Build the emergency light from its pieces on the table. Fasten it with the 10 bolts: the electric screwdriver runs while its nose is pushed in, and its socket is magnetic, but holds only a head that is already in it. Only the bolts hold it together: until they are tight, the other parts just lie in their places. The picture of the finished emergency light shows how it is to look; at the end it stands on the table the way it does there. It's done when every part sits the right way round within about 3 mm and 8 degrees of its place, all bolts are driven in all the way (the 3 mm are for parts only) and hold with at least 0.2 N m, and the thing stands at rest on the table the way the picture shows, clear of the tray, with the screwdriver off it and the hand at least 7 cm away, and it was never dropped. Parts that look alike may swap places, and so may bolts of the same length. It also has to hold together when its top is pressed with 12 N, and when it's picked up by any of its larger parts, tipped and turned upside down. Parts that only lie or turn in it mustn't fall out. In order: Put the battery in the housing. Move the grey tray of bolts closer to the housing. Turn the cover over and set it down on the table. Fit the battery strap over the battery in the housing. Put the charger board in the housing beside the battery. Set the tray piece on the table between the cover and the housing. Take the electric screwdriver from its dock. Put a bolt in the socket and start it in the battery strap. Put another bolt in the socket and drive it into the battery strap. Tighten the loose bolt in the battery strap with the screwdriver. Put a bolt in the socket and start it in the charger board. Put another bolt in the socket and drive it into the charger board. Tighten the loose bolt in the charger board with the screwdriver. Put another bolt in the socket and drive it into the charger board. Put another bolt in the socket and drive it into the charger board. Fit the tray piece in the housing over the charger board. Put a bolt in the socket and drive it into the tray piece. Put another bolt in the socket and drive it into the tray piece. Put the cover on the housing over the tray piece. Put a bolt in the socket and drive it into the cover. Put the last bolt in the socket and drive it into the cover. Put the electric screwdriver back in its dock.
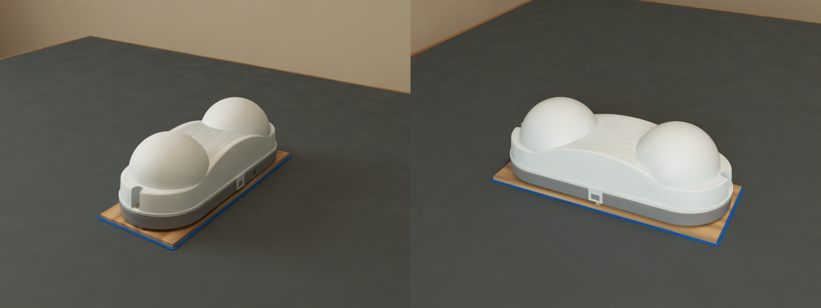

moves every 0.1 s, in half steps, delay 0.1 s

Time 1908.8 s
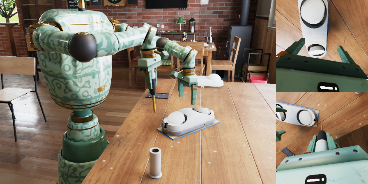C518 R515572492513599499447506415030e458521441 L558599526503600501468500595110e535541594

R485496481500468485500 L485498539501534498500
R485496479500468485500 L485500539502534499500
R483496479500468485500 L483502539502534501460
R481494480500468485500 L483504537500534500460
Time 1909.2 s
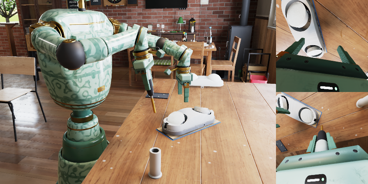C518 R511571487525597504472511404030e447527433 L554600535505600500496500600105e535543606

R480492482500470485500 L486512536500532500460
R482492483502470484500 L487532532502528501460
R483494481502468484500 L489552526502524501465
R483496481500468485500e450528484 L488570520500520500500
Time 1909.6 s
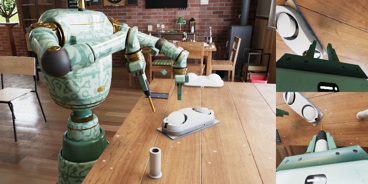C518 R508570483533594510494513401030e440531429 L551604542505600499516500599030e534545612

R484494483500470485500 L491570516500516500500
R483494485500470485500 L492554512501510498500
R482494483500468485500 L493534509501506498500
R482494483500468484500 L497514503
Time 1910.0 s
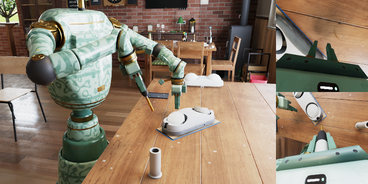C518 R504569479541589520522512403030e427536425 L550618545505600499526499596030e530553614

R480494484500470484500
R480494484500470485500
R480494484500468485500
R482494484500470485500
